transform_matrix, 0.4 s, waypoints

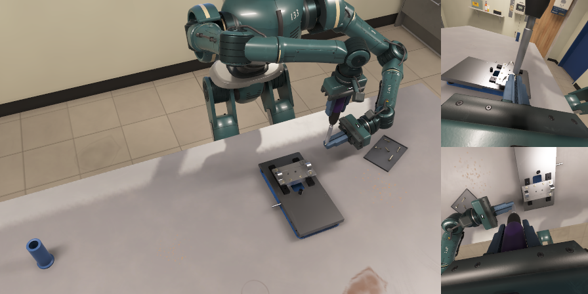R 432 54 285, -7 0 -100, 1 -100 0, 35. L 433 65 130, 4 -98 -20, -100 -4 0, 3. Base. Camera 1119 -560 1091, -62 23 -75, 35 94 0
right matrix: 0.998 0.011 -0.065 0.432 0.012 -1.000 0.003 0.054 -0.065 -0.004 -0.998 0.285; gripper: 0.035
left matrix: 0.012 -0.999 0.039 0.433 -0.202 -0.041 -0.978 0.065 0.979 0.004 -0.203 0.130; gripper: 0.003
base: 0.000 0.000 0.000

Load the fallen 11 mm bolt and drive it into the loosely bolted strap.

right matrix: 0.998 0.011 -0.068 0.431 0.011 -1.000 0.002 0.054 -0.068 -0.003 -0.998 0.280; gripper: 0.000
left matrix: 0.011 -0.999 0.040 0.434 -0.196 -0.042 -0.980 0.065 0.981 0.002 -0.196 0.133; gripper: 0.000
